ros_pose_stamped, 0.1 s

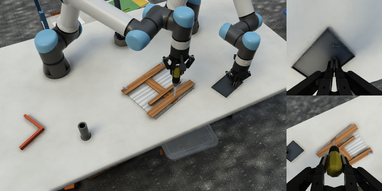R 536 53 223, 1 -1 -100, -36 -93 0, 33. L 582 391 28, 0 0 -100, 44 90 0, 2. Camera 1210 -422 1073, -56 26 -78, 43 90 -1
right_pose: {position: {x: 0.5359, y: 0.0530, z: 0.2230}, orientation: {x: 0.983, y: -0.184, z: 0.007, w: 0.002}}
right_gripper: {position: 0.0334}
left_pose: {position: {x: 0.5824, y: 0.3907, z: 0.0283}, orientation: {x: 0.227, y: 0.974, z: -0.002, w: 0.001}}
left_gripper: {position: 0.0021}

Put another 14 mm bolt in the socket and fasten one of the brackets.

right_pose: {position: {x: 0.5335, y: 0.0518, z: 0.2271}, orientation: {x: 0.983, y: -0.184, z: 0.008, w: 0.000}}
right_gripper: {position: 0.0222}
left_pose: {position: {x: 0.5829, y: 0.3915, z: 0.0318}, orientation: {x: 0.227, y: 0.974, z: -0.002, w: 0.001}}
left_gripper: {position: 0.0001}
